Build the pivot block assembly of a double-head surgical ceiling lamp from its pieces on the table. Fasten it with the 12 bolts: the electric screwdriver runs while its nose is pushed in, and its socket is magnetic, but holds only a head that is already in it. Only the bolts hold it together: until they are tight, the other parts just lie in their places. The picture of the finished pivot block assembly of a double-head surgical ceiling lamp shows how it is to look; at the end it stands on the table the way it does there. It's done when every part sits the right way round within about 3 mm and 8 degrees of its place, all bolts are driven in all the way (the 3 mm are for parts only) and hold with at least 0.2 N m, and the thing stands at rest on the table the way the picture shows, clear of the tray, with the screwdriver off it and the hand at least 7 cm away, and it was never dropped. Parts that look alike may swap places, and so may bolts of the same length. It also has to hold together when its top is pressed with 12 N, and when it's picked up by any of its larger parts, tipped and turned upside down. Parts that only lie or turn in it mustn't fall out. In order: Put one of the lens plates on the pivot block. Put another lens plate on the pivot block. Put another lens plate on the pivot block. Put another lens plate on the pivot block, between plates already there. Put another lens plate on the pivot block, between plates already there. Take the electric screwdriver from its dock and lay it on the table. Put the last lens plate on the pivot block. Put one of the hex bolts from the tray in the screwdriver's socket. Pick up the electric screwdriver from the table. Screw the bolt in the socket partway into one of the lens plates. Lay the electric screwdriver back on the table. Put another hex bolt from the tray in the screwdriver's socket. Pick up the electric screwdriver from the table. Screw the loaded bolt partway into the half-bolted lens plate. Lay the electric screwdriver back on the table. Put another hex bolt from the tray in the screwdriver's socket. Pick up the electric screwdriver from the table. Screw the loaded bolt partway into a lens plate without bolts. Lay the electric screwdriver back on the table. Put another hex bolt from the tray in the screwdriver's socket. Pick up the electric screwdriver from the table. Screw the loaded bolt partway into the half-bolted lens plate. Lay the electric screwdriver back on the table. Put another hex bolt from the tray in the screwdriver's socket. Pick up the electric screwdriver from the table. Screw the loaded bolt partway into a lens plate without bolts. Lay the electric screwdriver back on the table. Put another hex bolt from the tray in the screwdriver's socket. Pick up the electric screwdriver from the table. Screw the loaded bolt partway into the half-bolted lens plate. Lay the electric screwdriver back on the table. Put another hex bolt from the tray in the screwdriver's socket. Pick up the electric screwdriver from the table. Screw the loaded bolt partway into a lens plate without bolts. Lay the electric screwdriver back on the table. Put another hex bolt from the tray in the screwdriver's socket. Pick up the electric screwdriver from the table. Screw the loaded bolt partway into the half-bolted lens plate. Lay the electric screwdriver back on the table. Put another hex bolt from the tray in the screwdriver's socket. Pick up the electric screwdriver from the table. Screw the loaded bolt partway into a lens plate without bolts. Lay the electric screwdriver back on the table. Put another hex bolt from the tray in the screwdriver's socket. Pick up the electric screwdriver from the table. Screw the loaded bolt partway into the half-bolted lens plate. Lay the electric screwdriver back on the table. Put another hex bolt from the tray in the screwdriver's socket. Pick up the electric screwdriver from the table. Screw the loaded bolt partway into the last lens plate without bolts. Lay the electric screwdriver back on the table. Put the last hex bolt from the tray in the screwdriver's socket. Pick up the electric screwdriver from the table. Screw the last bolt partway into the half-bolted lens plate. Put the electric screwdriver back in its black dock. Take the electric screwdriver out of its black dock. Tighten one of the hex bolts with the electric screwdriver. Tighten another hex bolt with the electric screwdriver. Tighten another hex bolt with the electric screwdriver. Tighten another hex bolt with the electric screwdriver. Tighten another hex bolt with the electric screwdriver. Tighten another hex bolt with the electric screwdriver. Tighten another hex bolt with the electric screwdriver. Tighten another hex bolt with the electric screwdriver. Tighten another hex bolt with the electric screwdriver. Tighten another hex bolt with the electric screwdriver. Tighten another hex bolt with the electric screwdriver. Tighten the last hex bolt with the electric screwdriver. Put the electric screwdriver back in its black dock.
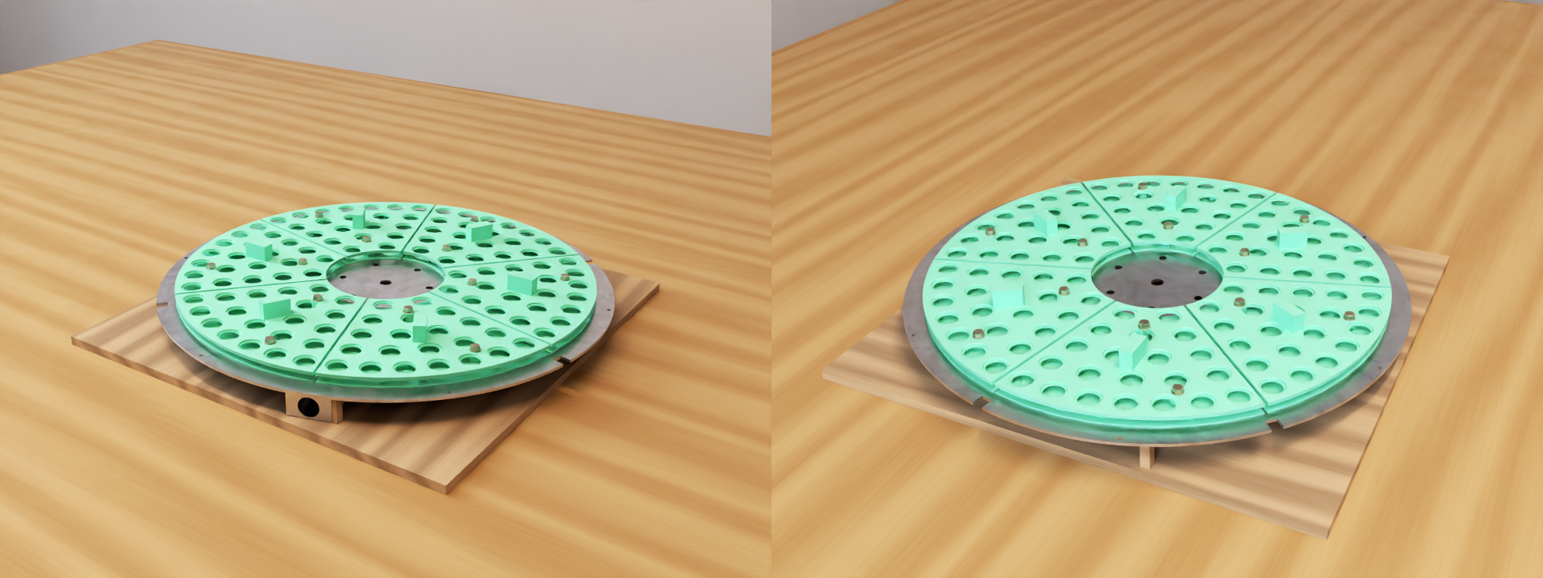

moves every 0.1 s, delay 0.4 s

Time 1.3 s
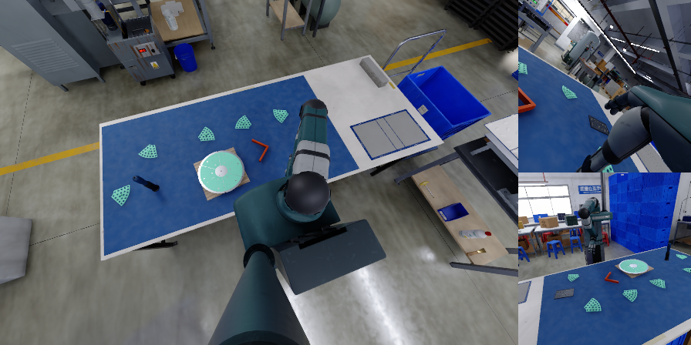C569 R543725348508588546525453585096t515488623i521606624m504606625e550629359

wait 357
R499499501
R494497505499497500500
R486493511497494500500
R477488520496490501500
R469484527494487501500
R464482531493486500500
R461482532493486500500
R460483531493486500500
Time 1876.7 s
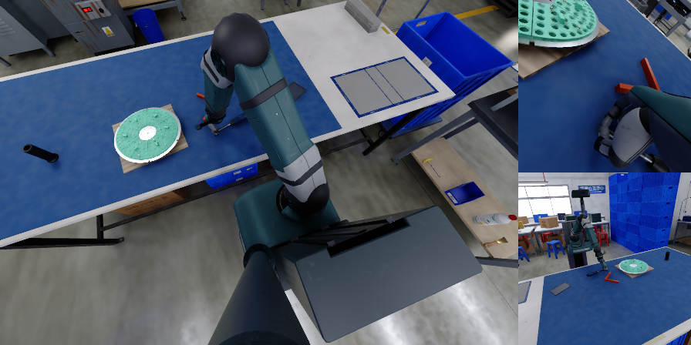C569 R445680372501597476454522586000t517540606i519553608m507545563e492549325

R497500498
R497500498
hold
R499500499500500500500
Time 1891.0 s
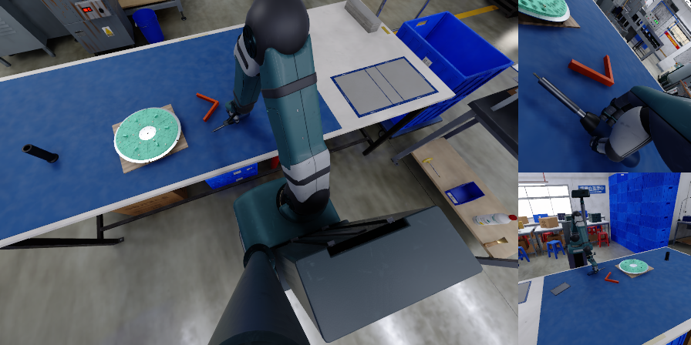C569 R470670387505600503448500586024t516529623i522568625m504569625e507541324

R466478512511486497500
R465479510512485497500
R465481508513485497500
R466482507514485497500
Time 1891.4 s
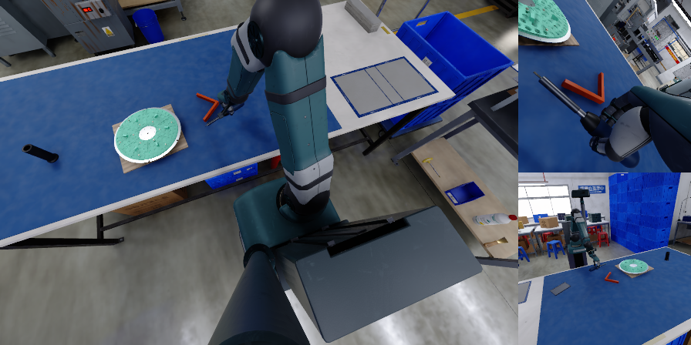C569 R464658390506599510439496579024t516529623i522568625m504569625e508537317

R467484506515485497500
R467485505516485496500
R467486503516485496500
R468485503517485496500
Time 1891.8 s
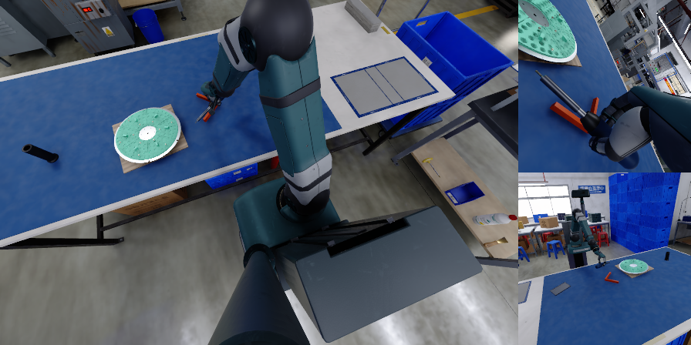C569 R450649396507596528423487563024t516529623i522568625m504568625e505537316

R468487502518486496500
R467488502518486496500
R467489502518487496500
R467489501519488497500
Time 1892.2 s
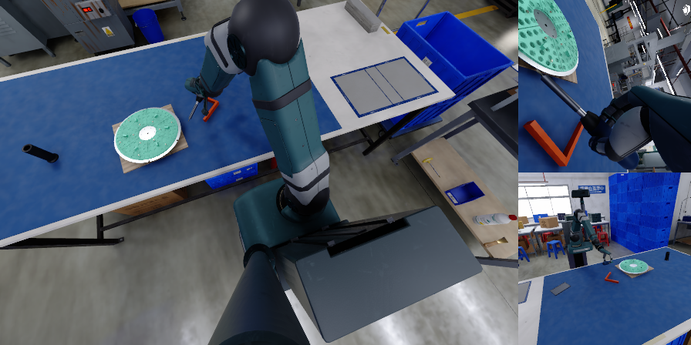C569 R436643399504587550411481540024t517529623i522567625m504568625e501539315

R467490500519488497500
R466492499519489496500
R466492499519490497500
R467492498519491497500
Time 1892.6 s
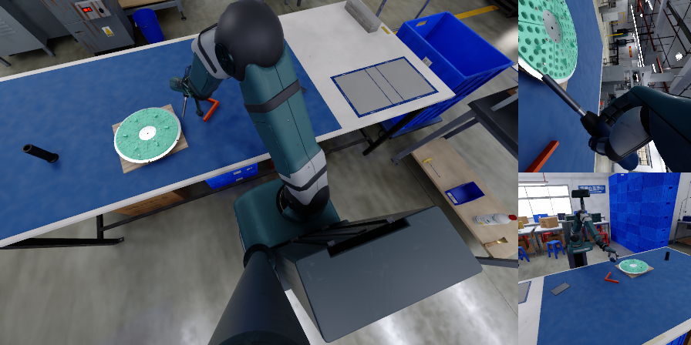C569 R422637402497571570403480516024t517529623i522567625m504568625e496541316

R466491497518491497500t501524492
R463492496517492498500
R461494496516493498500
R460495495516493498500
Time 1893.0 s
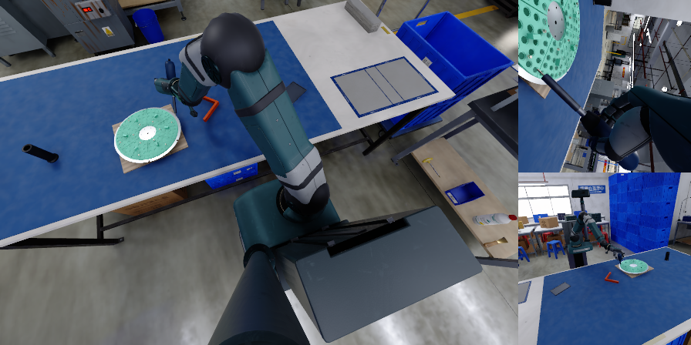C569 R408633403488550586401483495024t517529623i522567625m504568625e489546318

R460494494515493499500
R460495492514494499500
R465499493512495499500m500492497
R471504495510496500500t500524491
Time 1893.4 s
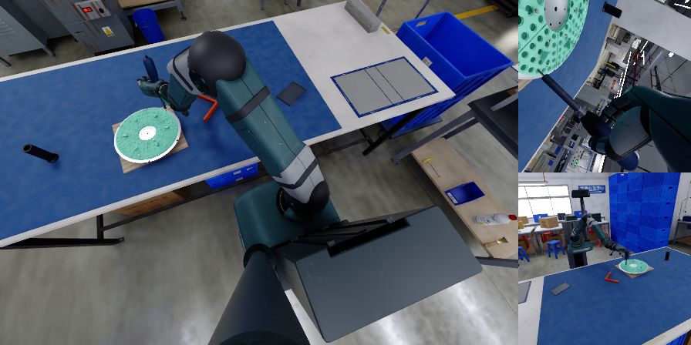C569 R392629403479528594402491481024t517529623i522567625m504568625e481553319

R480510497507498500500
R488517497504498500500
R494517498
R498515499
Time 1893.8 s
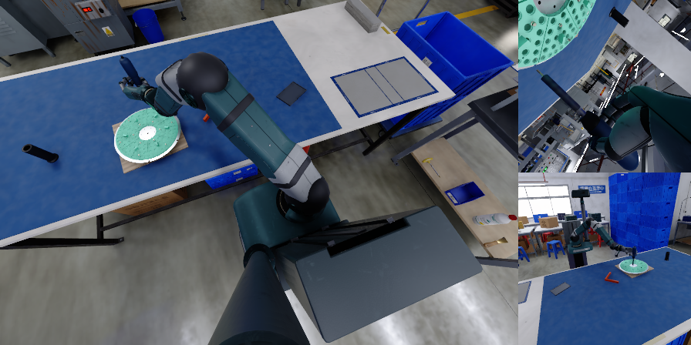C569 R376627401471509595404498471024t517529623i522567625m504568625e473561320

R500509499
hold
R500500500
hold
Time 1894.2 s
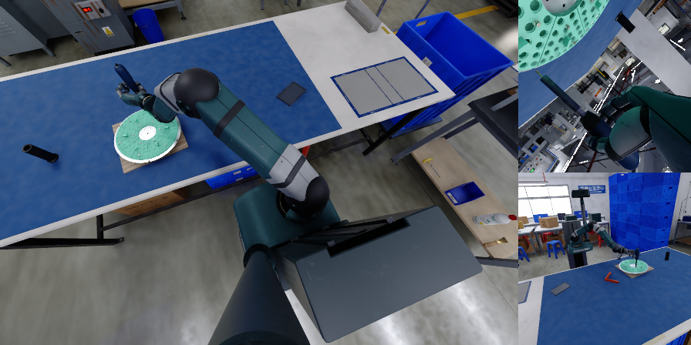C569 R370633400469503595405500469024t517529623i522567625m504568625e469569321

hold
hold
hold
hold
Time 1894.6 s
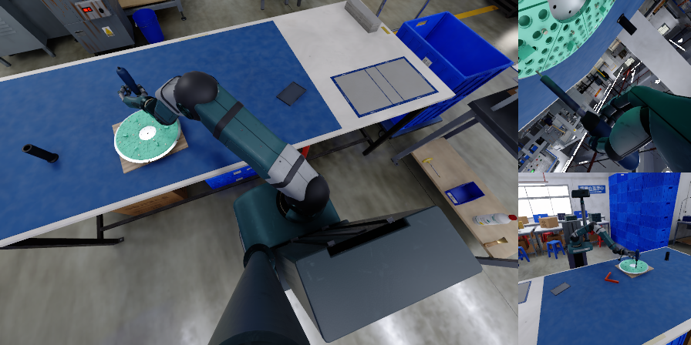C569 R370636400469503595405500469024t517529623i522567625m504568625e468571322

hold
hold
hold
hold
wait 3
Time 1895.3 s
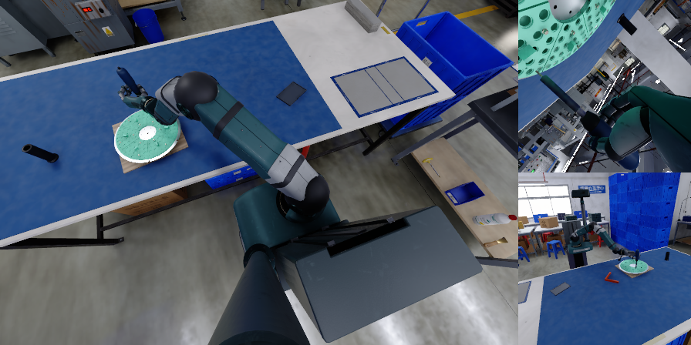C569 R370636400469503595405500469024t517529623i522567625m504568625e468571322

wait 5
R501500500501500500500
R501501500502500501500
R501502499503500501500
R500502499503500501500
R500502499503500501500
R500503500503500501500
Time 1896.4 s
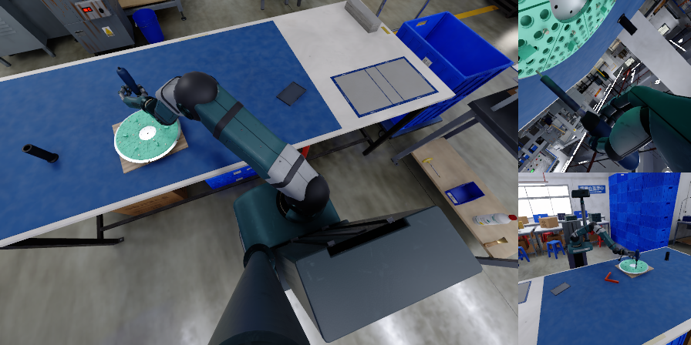C569 R370636400469502595405500469024t517529623i522567625m504568625e468571322

R501503500
R501504500
hold
hold
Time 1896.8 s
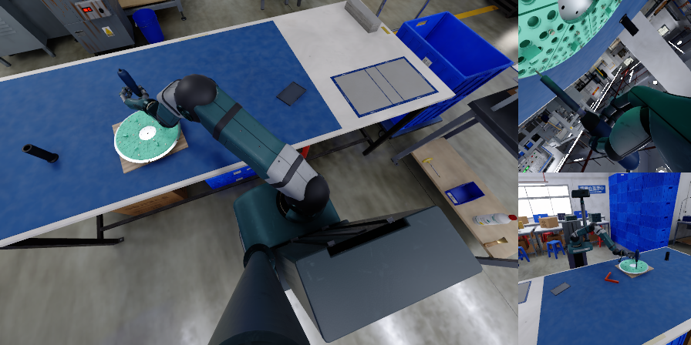C569 R370637400469497595405500469024t517529623i522567625m504568625e467573322

hold
hold
hold
hold
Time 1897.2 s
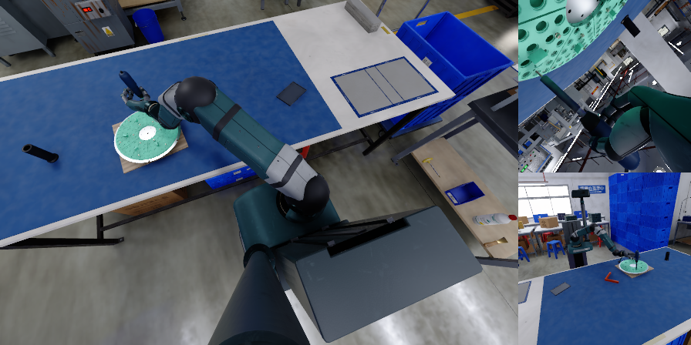C569 R370638400469496595405500469024t517529623i522567625m504568625e466575323

hold
Rt500523492
hold
hold
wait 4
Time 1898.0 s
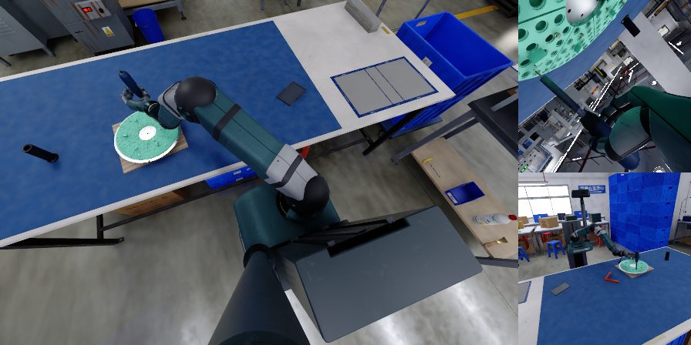C569 R370638400469496595405500469024t516529623i522567625m504568625e466575323

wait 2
Rm501491497
Ri498482494
hold
R500500500
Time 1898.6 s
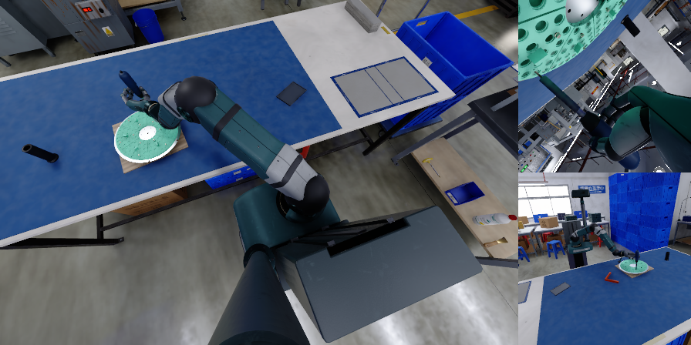C569 R370638400469496595405500469024t516529623i522567625m504568625e466575323

R500503500
R500504500
R501503500
hold
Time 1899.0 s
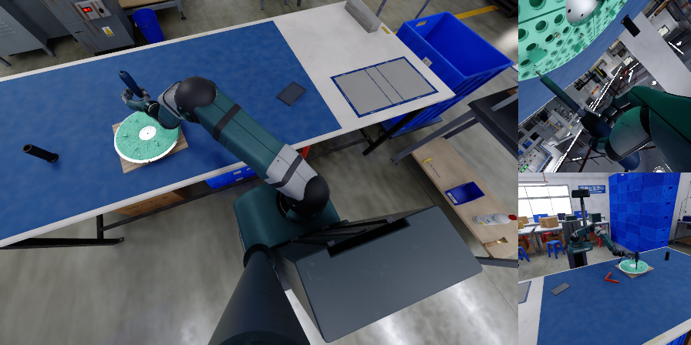C569 R370638400469496595405500469024t516529623i520567625m505568625e466575323

hold
hold
hold
hold
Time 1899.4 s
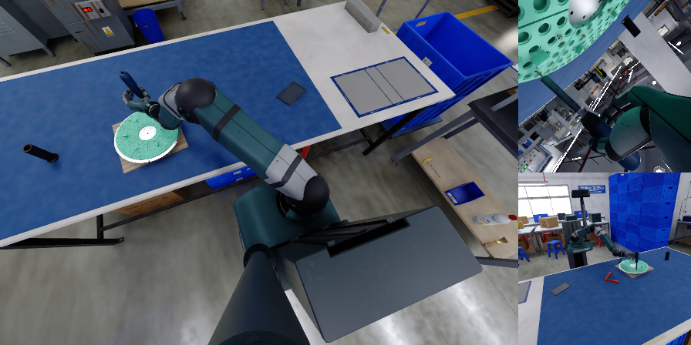C569 R370639400469496595405500469024t516529623i520567625m505568625e466576323

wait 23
Ri501483494
Rm500491496
hold
hold
Rt502524492m500492497
hold
hold
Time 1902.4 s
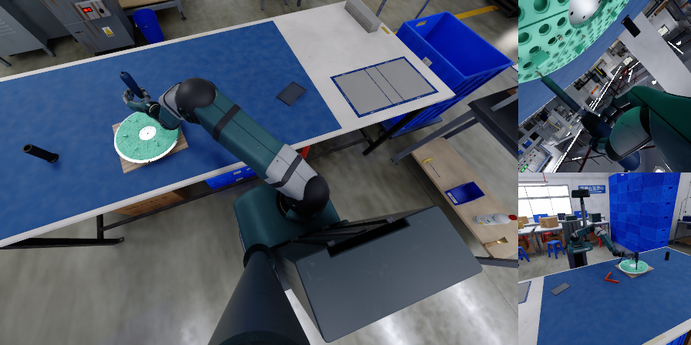C569 R370639400469496595405500469023t516529623i521567625m505568624e466576323

Rt502524491
hold
hold
hold
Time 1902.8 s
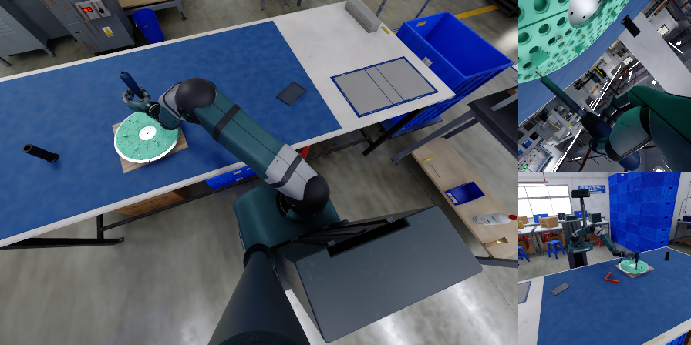C569 R370639400469496595405500469024t516528624i521567625m504567624e466576323

hold
hold
hold
hold
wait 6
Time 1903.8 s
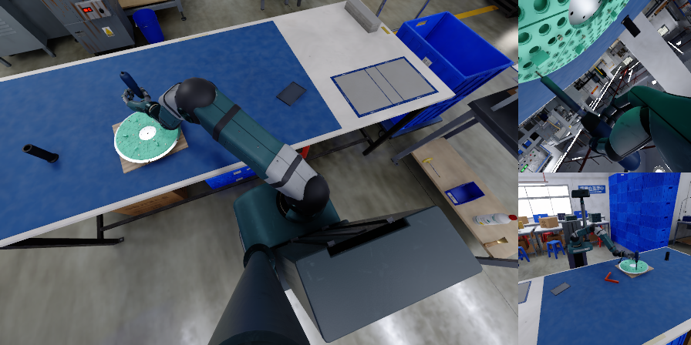C569 R370639400469496595405500469023t516529623i521567625m504567624e466576323

hold
R500501500
R500498500
R500496500
R500496500
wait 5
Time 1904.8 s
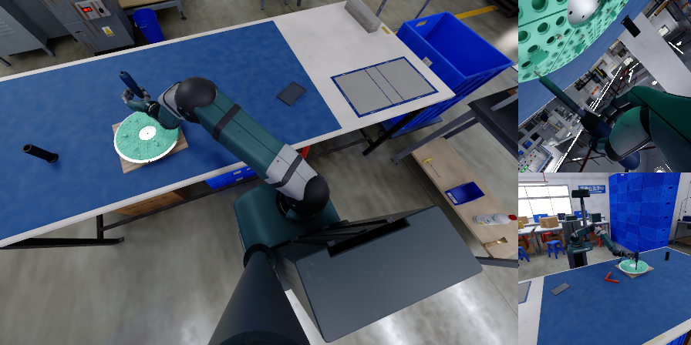C569 R370639400469497595405500469023t516529623i522567625m505567624e466575323

hold
hold
Rt502524491
hold
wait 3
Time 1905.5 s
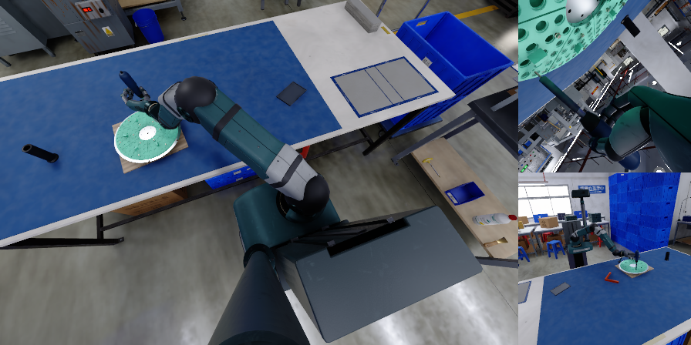C569 R370638400469496595405500469023t516529623i522567625m505567624e466575323

hold
hold
hold
hold
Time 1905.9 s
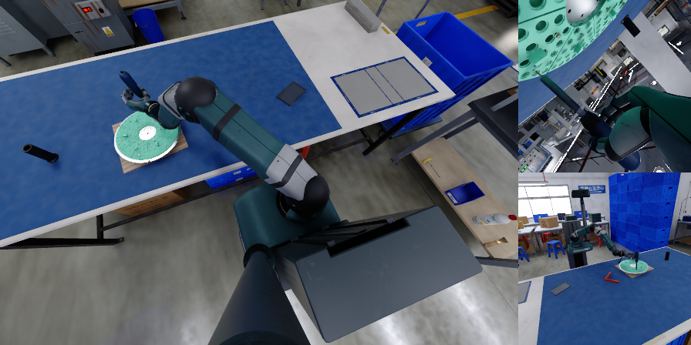C569 R370638400469496595405500469023t517529623i522567625m505567624e466575323

hold
hold
hold
hold
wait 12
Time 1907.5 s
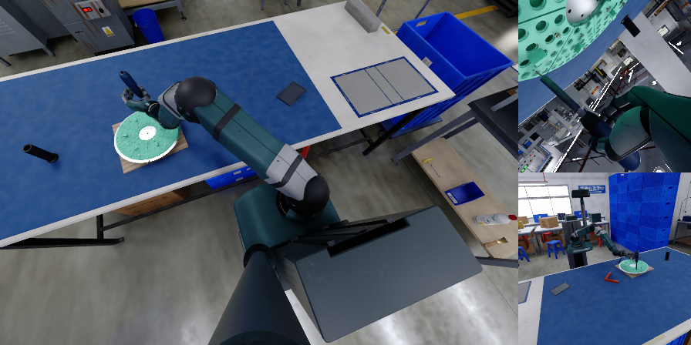C569 R370638400469496595405500469023t517529623i522567625m505567624e466575323

hold
hold
hold
Rt501524491
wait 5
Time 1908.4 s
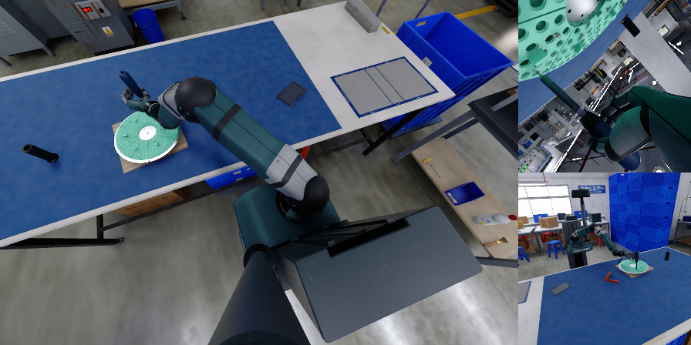C569 R370638400469496595405500469023t517529623i522567625m505567624e466575323

hold
hold
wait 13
Rt500524491
hold
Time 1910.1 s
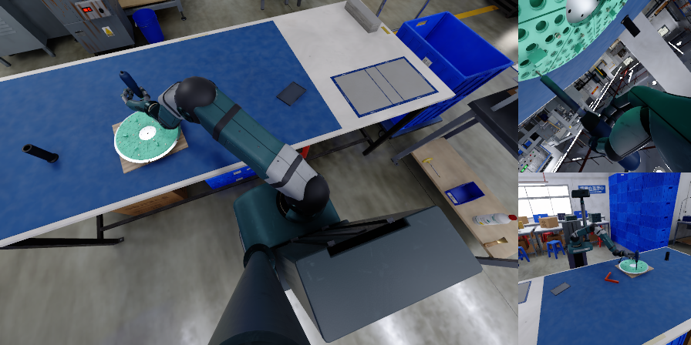C569 R370638400469496595405500469023t517529623i522567625m505567624e466575323

hold
hold
hold
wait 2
Rt501524491
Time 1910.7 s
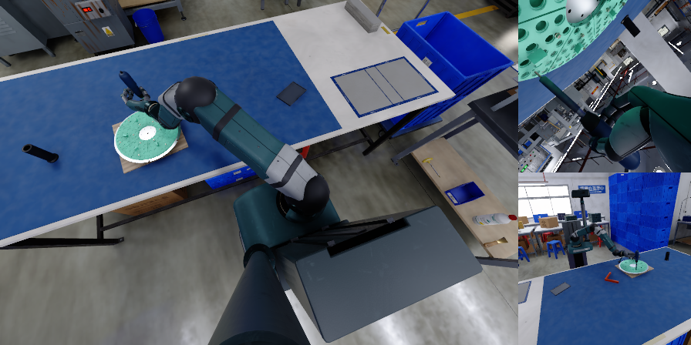C569 R370638400469496595405500469023t516529623i522567625m505567624e466575323

hold
hold
hold
hold
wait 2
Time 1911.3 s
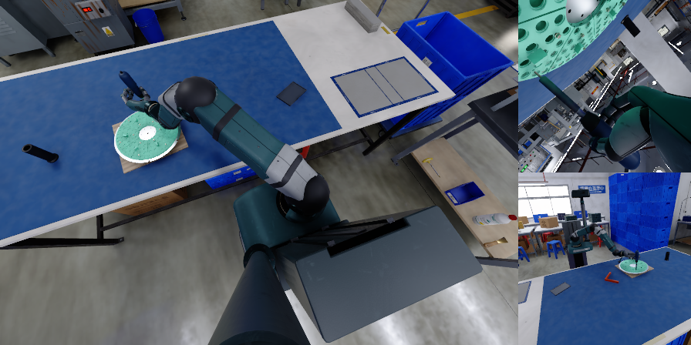C569 R370638400469496595405500469023t516529623i522567625m505568624e466575323

hold
hold
Rt502524491
hold
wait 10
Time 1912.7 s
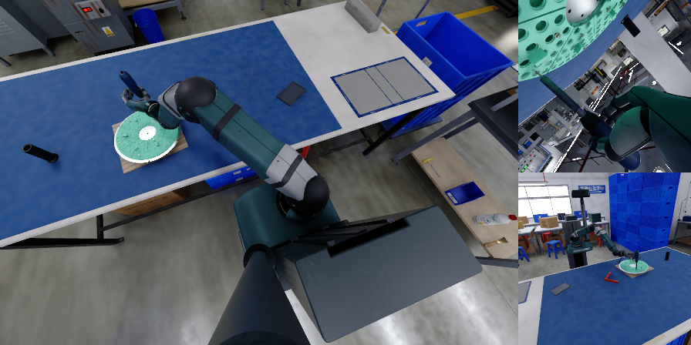C569 R370638400469496595405500469023t517529623i522567625m505567624e466575323

hold
hold
hold
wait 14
Ri498483494
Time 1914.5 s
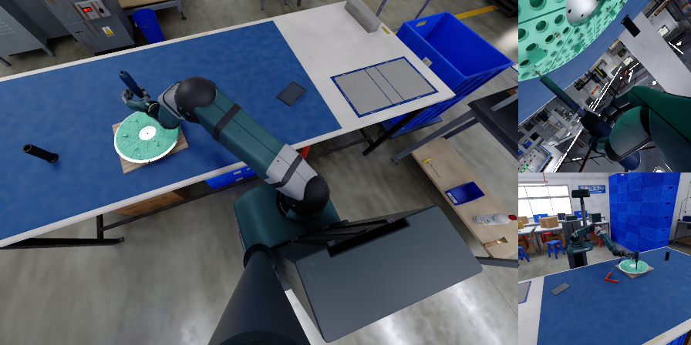C569 R370638400469496595405500469023t517529623i522567625m505567624e466575323

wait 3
Rt501524492
hold
hold
Rt500524491
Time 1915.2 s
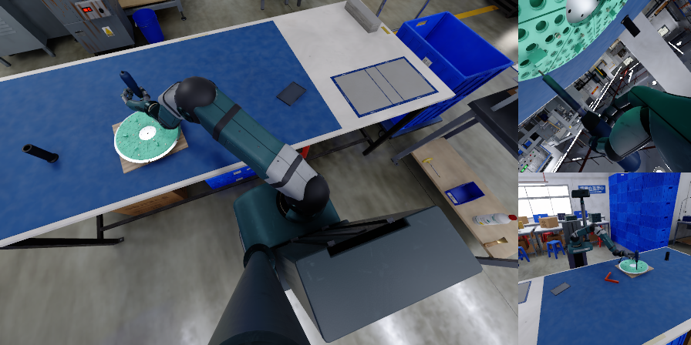C569 R370638400469496595405500469023t517529623i520567625m504567624e466575323

Ri500483495m500493498
hold
hold
hold
